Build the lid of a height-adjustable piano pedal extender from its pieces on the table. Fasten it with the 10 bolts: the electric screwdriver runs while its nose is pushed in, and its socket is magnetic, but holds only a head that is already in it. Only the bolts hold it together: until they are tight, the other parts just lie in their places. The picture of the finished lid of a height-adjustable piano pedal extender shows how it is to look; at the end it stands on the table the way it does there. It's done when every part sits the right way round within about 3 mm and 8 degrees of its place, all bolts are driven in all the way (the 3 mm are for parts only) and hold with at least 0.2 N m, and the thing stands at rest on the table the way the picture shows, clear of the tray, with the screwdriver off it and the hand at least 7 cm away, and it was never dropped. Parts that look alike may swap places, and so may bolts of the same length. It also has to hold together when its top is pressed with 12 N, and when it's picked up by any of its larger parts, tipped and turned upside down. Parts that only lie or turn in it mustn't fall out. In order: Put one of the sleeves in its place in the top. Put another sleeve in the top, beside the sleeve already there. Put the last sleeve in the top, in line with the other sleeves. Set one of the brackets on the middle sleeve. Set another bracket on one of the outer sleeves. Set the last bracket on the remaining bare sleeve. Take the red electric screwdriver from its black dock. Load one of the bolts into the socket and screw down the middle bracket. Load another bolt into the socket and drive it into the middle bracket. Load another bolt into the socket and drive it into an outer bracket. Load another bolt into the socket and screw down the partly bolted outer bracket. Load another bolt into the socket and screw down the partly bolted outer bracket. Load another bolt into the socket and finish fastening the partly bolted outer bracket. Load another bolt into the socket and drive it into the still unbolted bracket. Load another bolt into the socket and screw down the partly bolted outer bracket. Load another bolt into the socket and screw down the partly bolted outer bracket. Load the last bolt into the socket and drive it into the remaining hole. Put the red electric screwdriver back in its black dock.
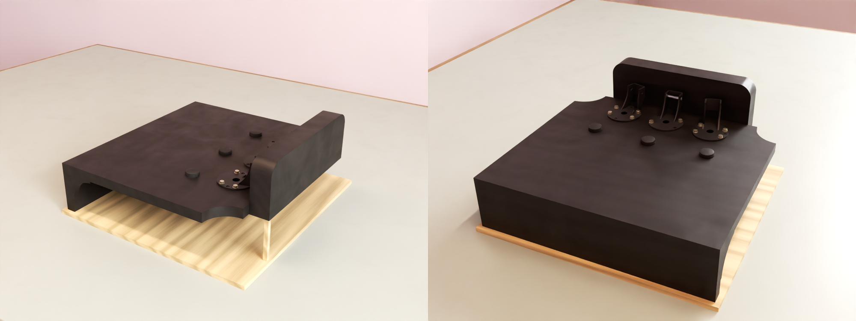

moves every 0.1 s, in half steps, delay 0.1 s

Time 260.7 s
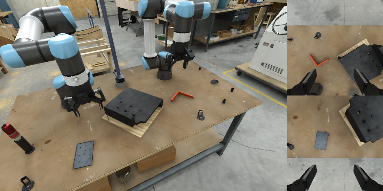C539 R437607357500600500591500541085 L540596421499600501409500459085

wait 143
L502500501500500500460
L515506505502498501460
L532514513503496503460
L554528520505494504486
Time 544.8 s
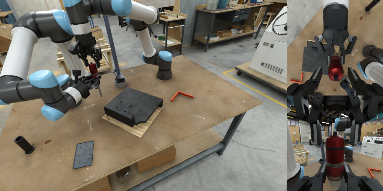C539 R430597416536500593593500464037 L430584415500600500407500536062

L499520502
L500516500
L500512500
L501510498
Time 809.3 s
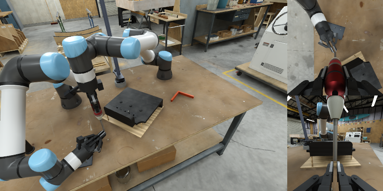C539 R436658366559500581581500441008 L439611369499600500453499588037

R485508482
R488506486
hold
hold
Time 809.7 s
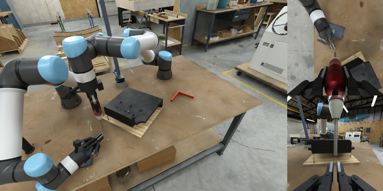C539 R433659363559500581581500441008 L439611369499600500453499588037

R500500500
hold
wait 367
R500500500497500501500 L505494504
R502502501494502506500 L519488513
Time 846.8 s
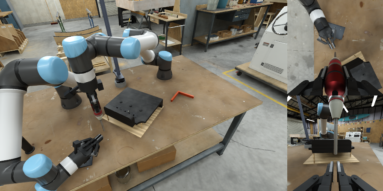C539 R433659363559500581581500441008 L439611370499600501453499588037

R503502503489506513500 L536476525
R503504505482508522500 L554462541
R502506507479508527500 L565456551500502500500
R502506507476510528500 L570454557
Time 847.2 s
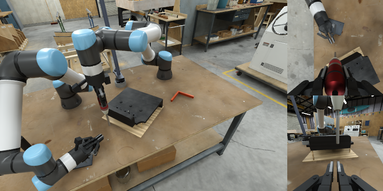C539 R434660364561517577578505437008 L450605377499600500454499589037

R504508508475510530506 L570458555
R504506508475510530500 L572458551
R504506508473510531500 L577456553501502498500
R504506508473510531500 L582454557
